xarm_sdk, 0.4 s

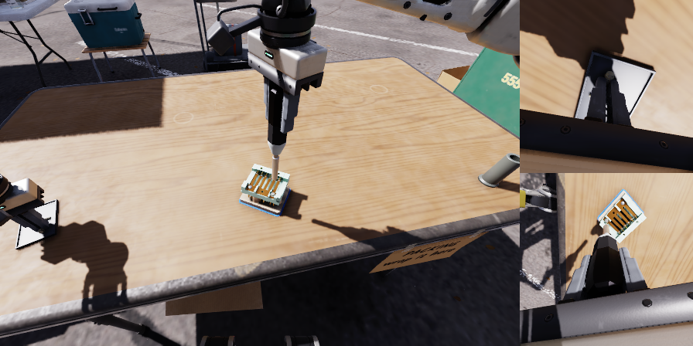R 434 -34 280, 0 -1 -100, 83 55 -1, 34. L 376 532 15, 0 0 -100, -55 83 0, 4. Base. Head 0 49. Camera 118 -1 502, 66 0 -75, 0 -100 0
right.set_servo_cartesian([433.5, -33.8, 280.2, -179.6, 0.1, 123.7])
right.set_gripper_position(259)
left.set_servo_cartesian([376.5, 531.8, 15.1, 180.0, -0.3, -146.6])
left.set_gripper_position(29)
base.move(0.0, 0.0, 0.0)
head.move(-0.1, 49.0)

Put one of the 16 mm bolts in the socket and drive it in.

right.set_servo_cartesian([435.6, -28.3, 282.4, -179.6, 0.2, 123.7])
right.set_gripper_position(0)
left.set_servo_cartesian([376.5, 531.8, 17.5, 179.9, -0.4, -146.6])
left.set_gripper_position(0)
